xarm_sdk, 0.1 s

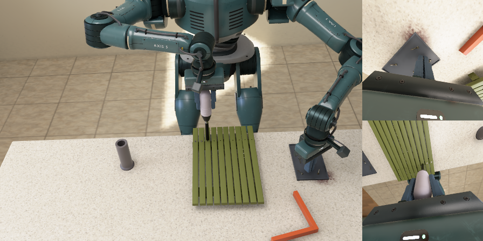R 412 -39 201, 0 0 -100, 3 -100 0, 34. L 521 272 27, 0 0 -100, 57 -82 0, 2. Base. Camera 1299 -5 986, -72 -9 -69, -5 100 -8
right.set_servo_cartesian([412.2, -39.3, 200.5, -179.9, -0.2, 1.6])
right.set_gripper_position(261)
left.set_servo_cartesian([521.3, 272.2, 27.4, -179.9, 0.1, 34.9])
left.set_gripper_position(13)
base.move(0.0, 0.0, 0.0)

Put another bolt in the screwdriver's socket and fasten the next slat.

right.set_servo_cartesian([412.2, -39.3, 198.8, -179.9, -0.2, 1.6])
right.set_gripper_position(3)
left.set_servo_cartesian([521.2, 272.7, 50.9, -179.9, 0.1, 34.9])
left.set_gripper_position(0)
